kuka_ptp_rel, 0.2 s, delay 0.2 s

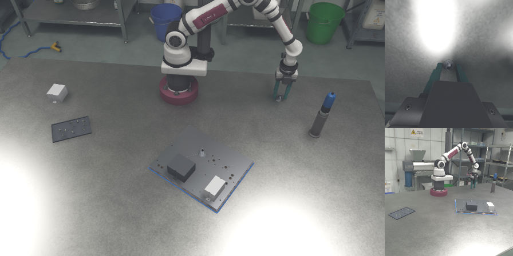R joints -90 48 94 -12 44 81, -3 439 20, 1 0 -100, -2 -100 0, 34. Camera 1034 167 965, -65 -7 -76, -10 99 0

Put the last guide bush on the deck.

GRIP(0.5)
